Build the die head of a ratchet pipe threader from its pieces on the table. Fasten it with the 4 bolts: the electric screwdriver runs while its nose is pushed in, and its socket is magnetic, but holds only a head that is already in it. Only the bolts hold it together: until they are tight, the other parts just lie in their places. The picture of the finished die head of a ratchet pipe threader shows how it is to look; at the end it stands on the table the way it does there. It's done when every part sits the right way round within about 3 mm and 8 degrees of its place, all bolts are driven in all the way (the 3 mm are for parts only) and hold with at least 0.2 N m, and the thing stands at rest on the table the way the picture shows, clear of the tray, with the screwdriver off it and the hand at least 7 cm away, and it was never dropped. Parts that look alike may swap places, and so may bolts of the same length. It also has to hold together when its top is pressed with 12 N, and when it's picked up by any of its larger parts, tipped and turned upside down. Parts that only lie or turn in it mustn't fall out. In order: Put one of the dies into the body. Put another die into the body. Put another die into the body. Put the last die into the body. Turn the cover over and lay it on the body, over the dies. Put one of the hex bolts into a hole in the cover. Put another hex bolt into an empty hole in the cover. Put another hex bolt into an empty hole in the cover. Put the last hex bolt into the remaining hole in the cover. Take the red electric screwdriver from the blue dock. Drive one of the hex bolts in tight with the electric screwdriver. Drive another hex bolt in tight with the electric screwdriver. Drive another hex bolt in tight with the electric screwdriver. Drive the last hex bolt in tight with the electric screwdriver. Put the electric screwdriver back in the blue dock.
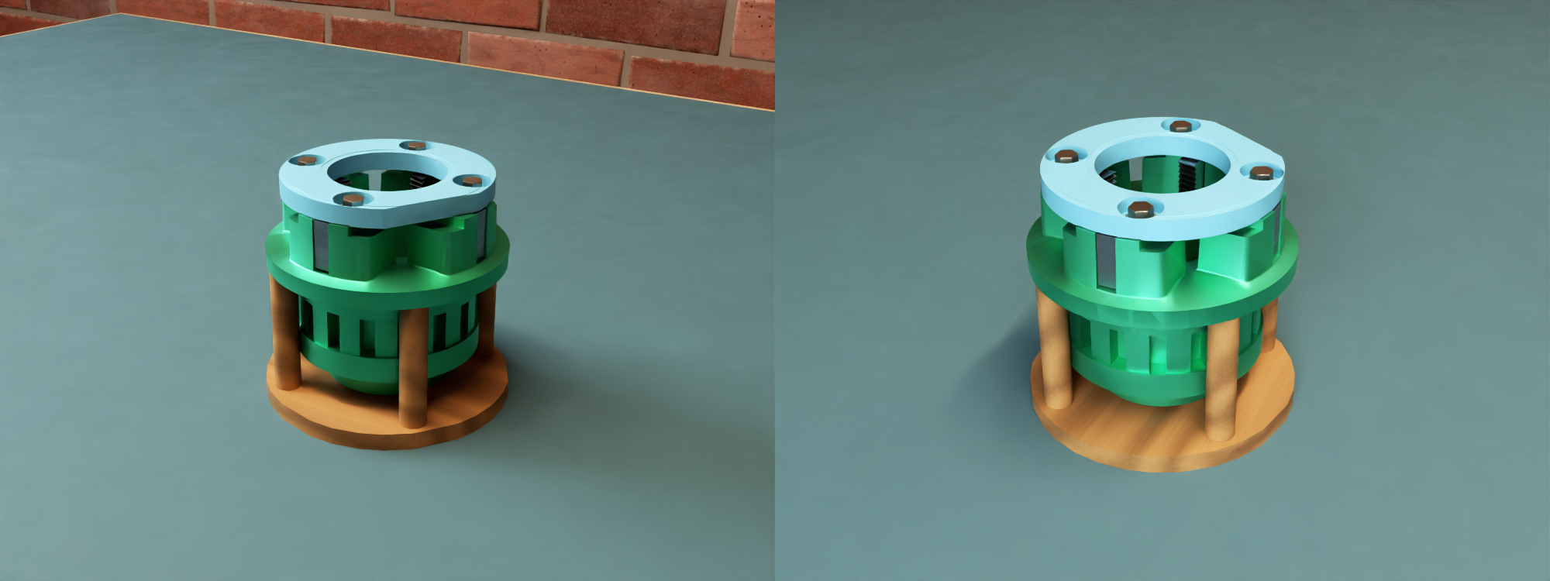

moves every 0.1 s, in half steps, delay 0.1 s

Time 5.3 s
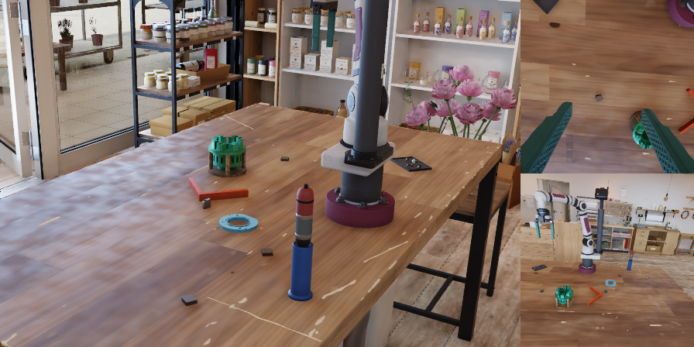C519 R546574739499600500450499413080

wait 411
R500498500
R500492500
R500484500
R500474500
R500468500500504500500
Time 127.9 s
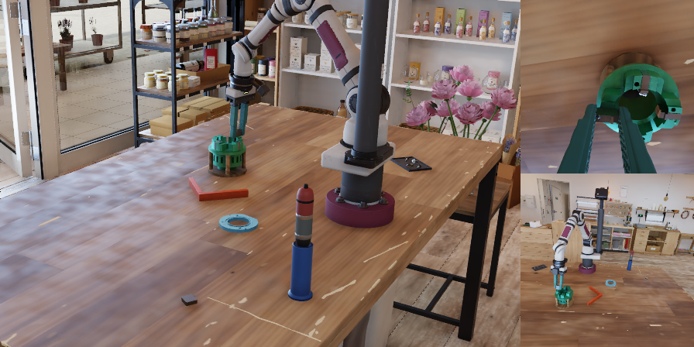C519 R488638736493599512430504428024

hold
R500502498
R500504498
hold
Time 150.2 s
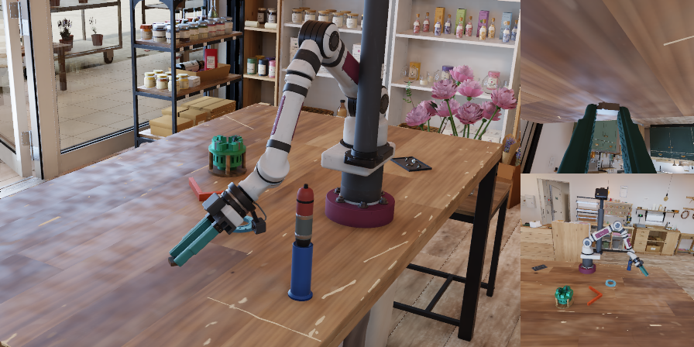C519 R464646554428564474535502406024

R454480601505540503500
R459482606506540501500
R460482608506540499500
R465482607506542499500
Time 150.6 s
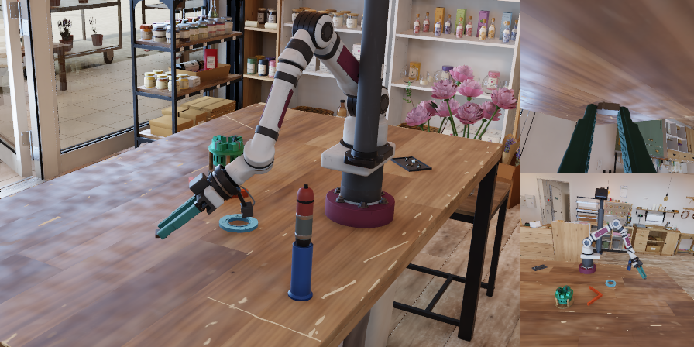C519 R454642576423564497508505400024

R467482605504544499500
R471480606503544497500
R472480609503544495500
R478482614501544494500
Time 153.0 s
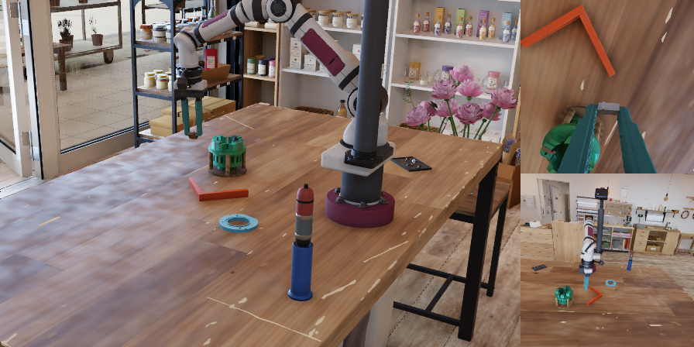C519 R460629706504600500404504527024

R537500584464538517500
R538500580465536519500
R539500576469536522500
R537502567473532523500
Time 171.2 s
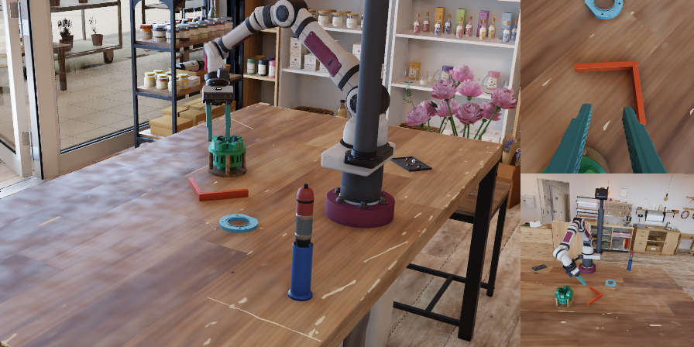C519 R477632698510587451402499479036

R512510427501436494500
R511512429501436494503
R513512431499436494500
R516514434497436493497
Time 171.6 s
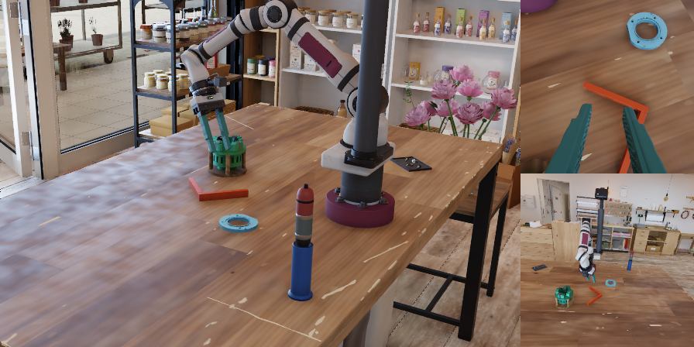C519 R480634682533587463423503437038

R515516438497436493500
R513516441498438491500
R512516443498438491500
R512516443498438489500
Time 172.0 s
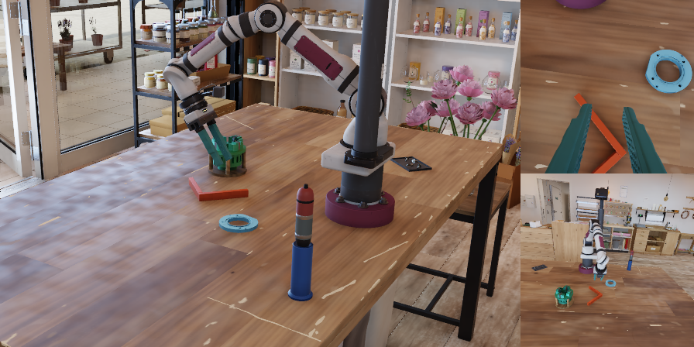C519 R483637668551584483461505408035

R513516441498438489500
R510520443498438489500
R510524443499438487500
R508524444499440487500
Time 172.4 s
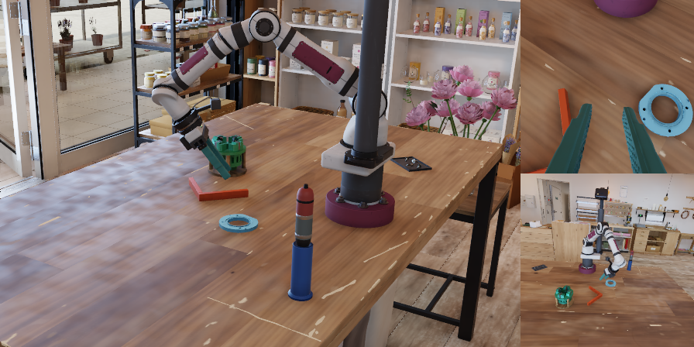C519 R486641656559580509507506400035

R509524447499440485500
R509526451501446486500
R509528457501454488500
R507528467500464492500
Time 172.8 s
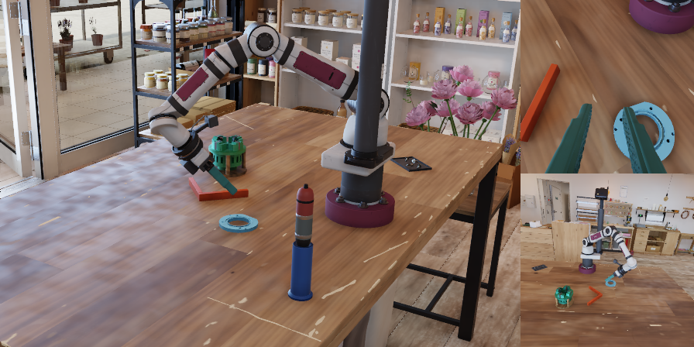C519 R488646644558573536550503413035

R503526476499474494500
R501520488498486498500
R499514494
R500508498500500500500
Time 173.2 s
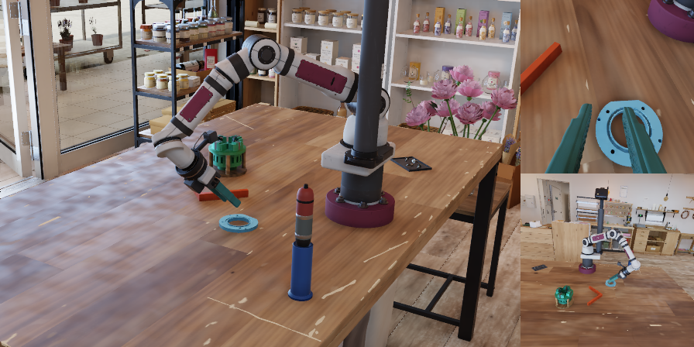C519 R489652639553570547567500425035

R500504500500500500500
hold
hold
hold
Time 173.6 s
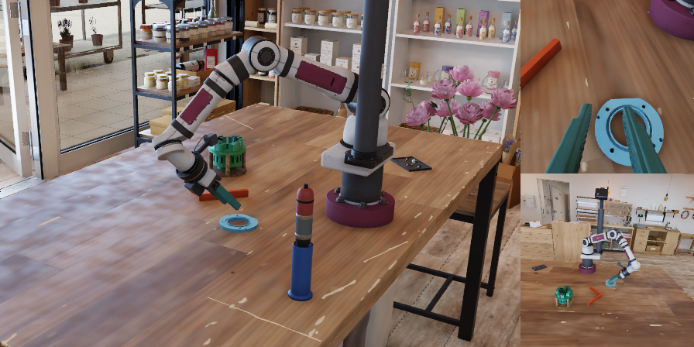C519 R489653639553571547567500426035

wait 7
R498506500
R496514501500500500497
R495522503500498500507
R495528503
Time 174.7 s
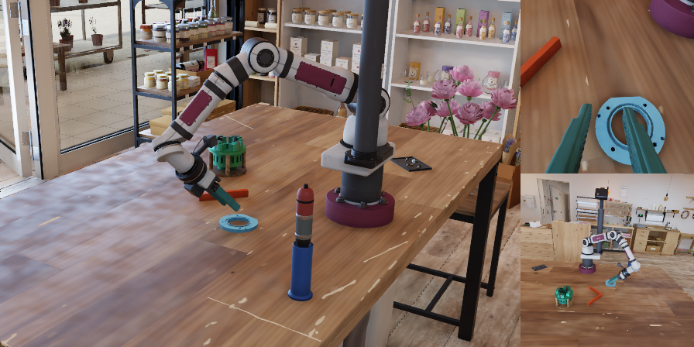C519 R488654639553570547567500426035

R496528501
R496522501
R498516502
R500510500
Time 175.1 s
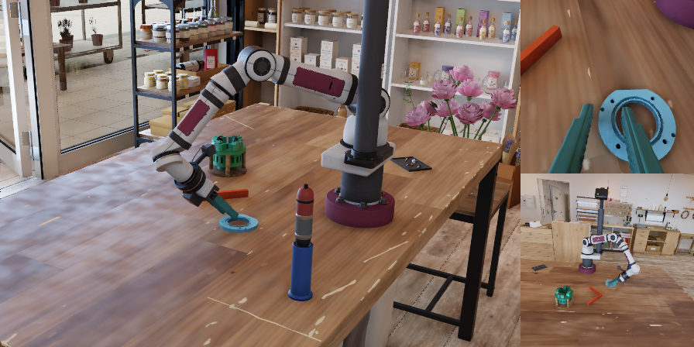C519 R488660640553570548567500426032

hold
hold
hold
R498500500500500500468
hold
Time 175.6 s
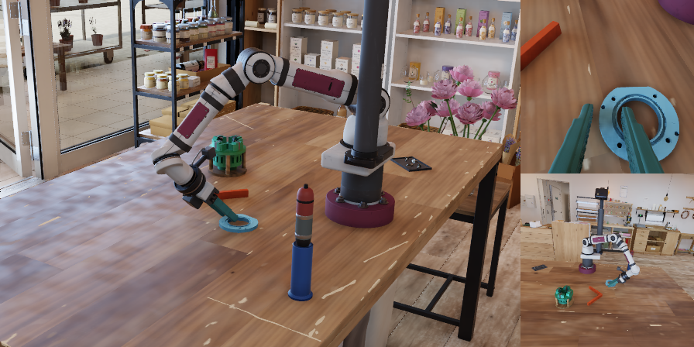C519 R488661640552571548567500426032

R500500500
hold
hold
hold
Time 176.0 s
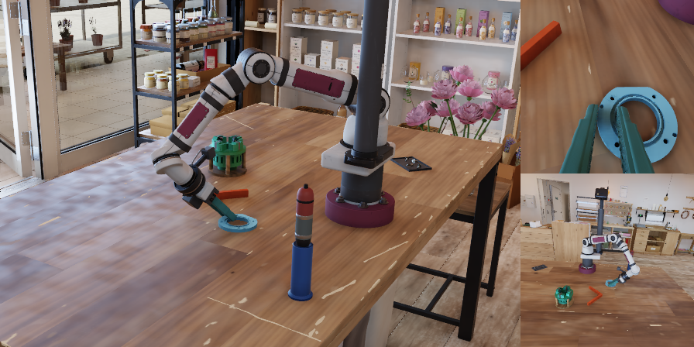C519 R487661639552571548568500426021

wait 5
R500496500
R500488500
R500476498
R502466498498500498500
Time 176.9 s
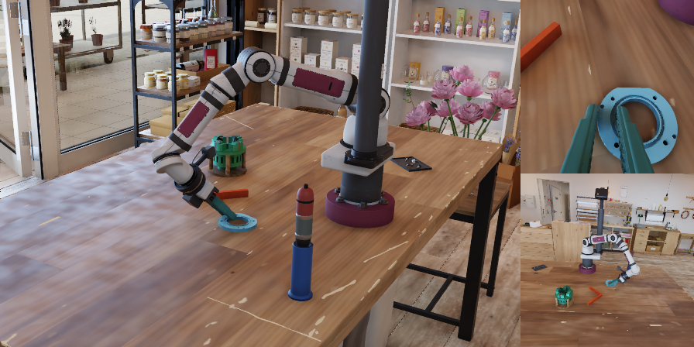C519 R487660640552571548568500426021

R502462498493500496500
R500462500483500494500
R496470499472498490500
R496478501460498487500
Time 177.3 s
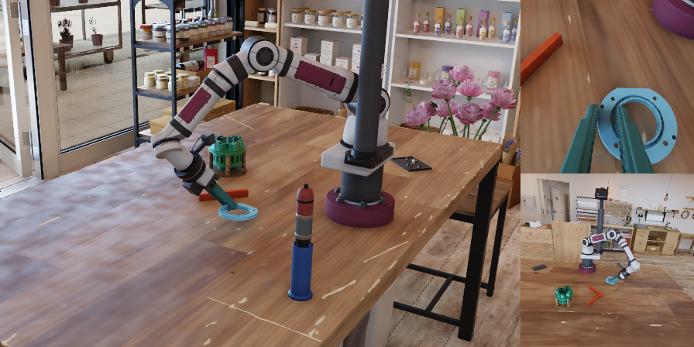C519 R488653639553573543568494427021

R495486503449496489500
R493492503442494494500
R489494502437494499500
R487494503436494503500
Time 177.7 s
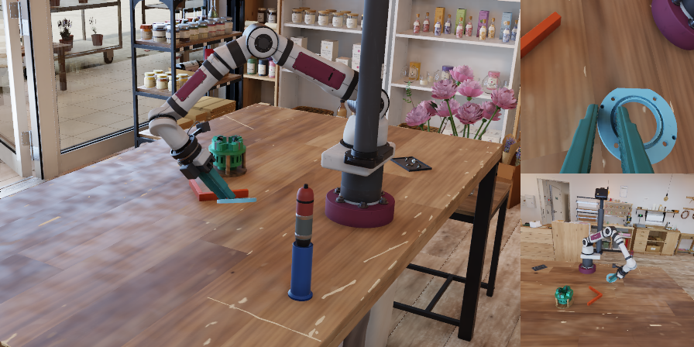C519 R486649640558580517568464436021

R487494505437492509500
R485494505437490515500
R483496504439492519500
R481496504441492526500
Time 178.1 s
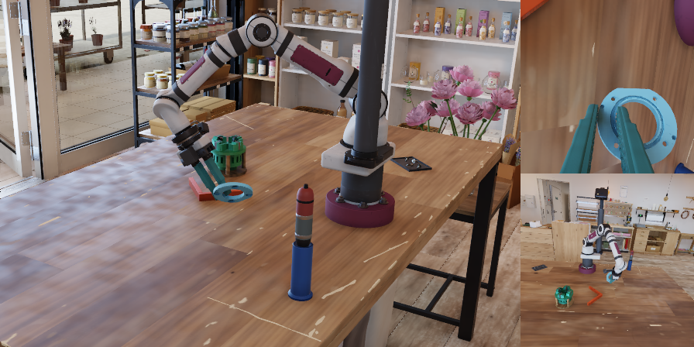C519 R483648640553583481574444463021

R481494504444492533500
R480494506447494538500
R478496506452496541500
R478498508460496543500
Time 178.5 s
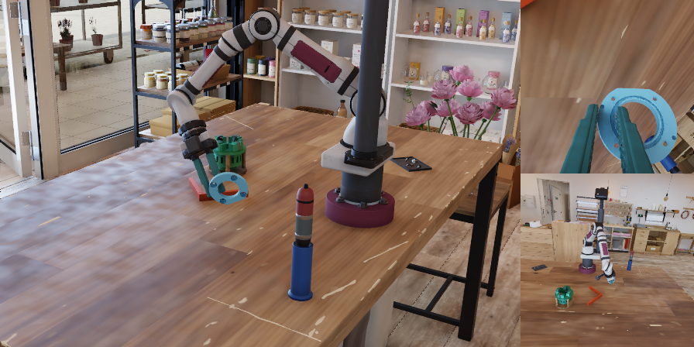C519 R479647641535578449588453489021

R481504510471498541500
R485512513478500534500
R488520510487500524500
R493524505493500513500
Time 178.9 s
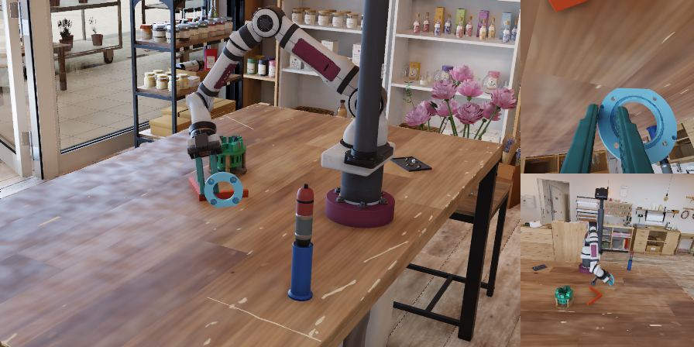C519 R475649643513571431598480499021

R497522503
R500516502500500502500
R500512500
R500506500
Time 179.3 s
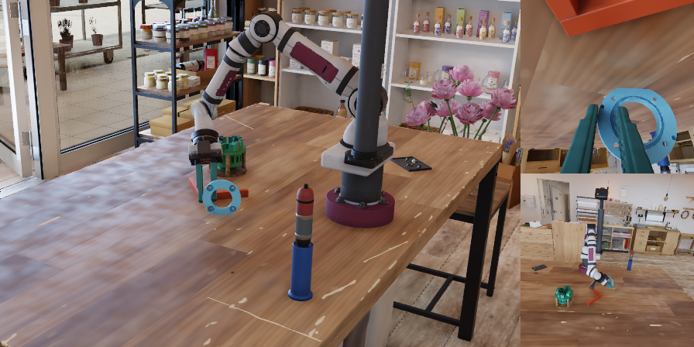C519 R474653644509570429599487499021

R500502500
R502502500
hold
hold
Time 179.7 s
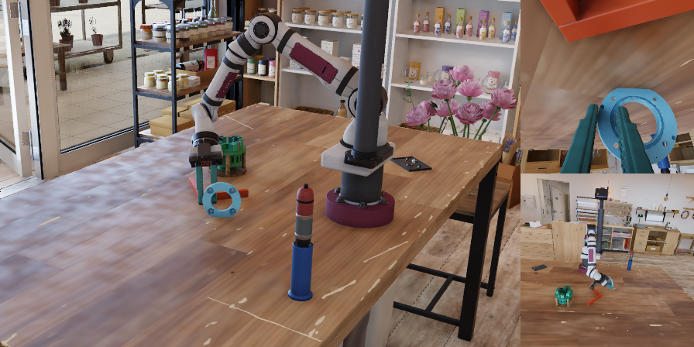C519 R474655644509570429599487499021

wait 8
R500500500500500500515
R500500500500500500511
hold
hold
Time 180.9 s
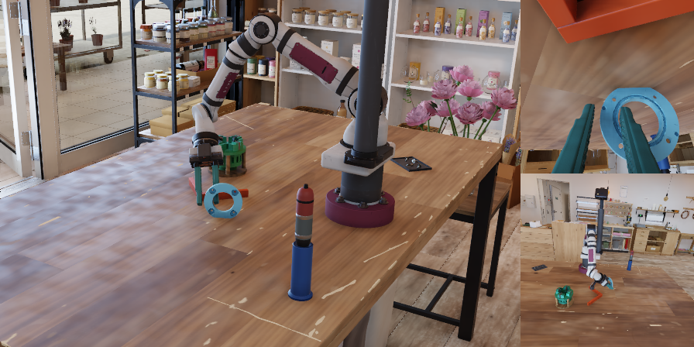C519 R474655644509570429599487499035

hold
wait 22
R500498502
R499494506
R498490510
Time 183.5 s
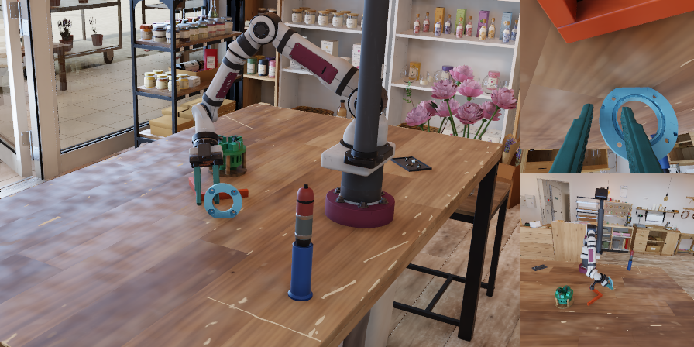C519 R474655644509570429599487499032

R497484514
R498476518500498498500
R499468524500496498500
R499462522503494497500
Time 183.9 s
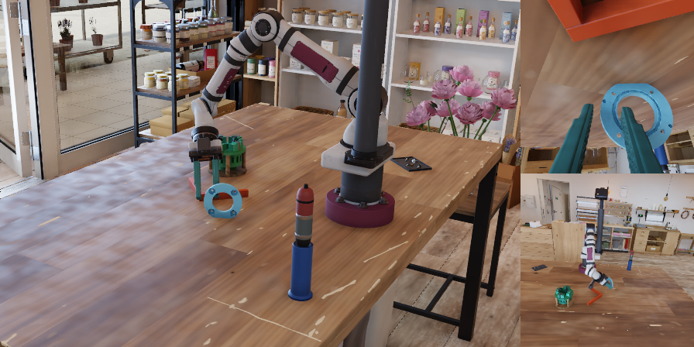C519 R473651647509570429599486500032

R503456515510486494500
R507452506516478491500
R508448493525470487500
R509450486534466483504
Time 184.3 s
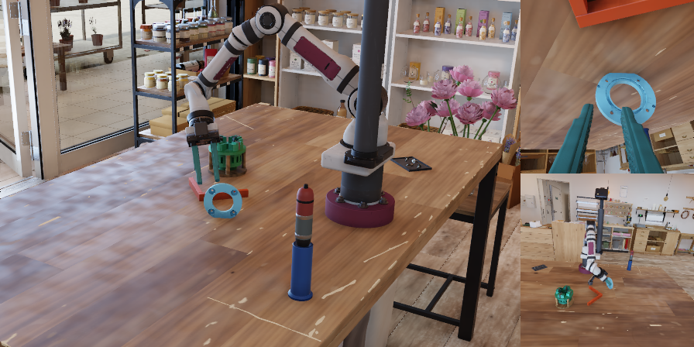C519 R474642650518574436598482508032

R510456484543466481500
R508464483547466481500
R506474481551470482500
R506482481554474485500
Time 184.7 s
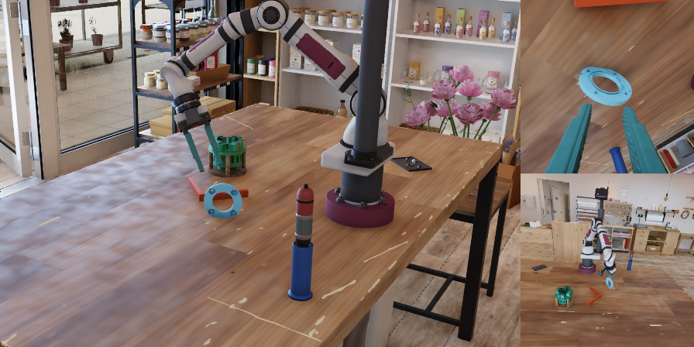C519 R476632647541585467591465523036

R504488480558478488500
R502496482559480492500
R501502484559482494503
R499506485560484499500
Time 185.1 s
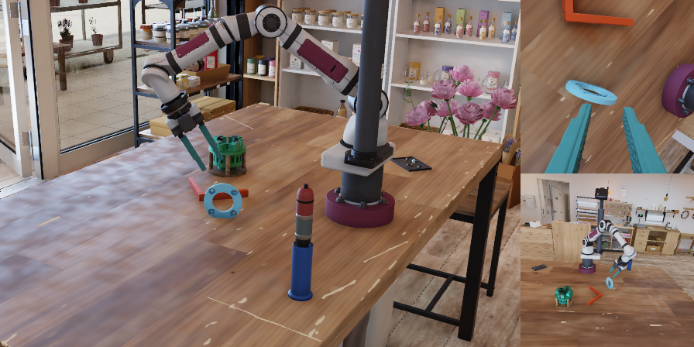C519 R477630644551585512583448520036

R497512485561486503500
R498518483560486507500
R496524483559486511497
R494530482558486517500
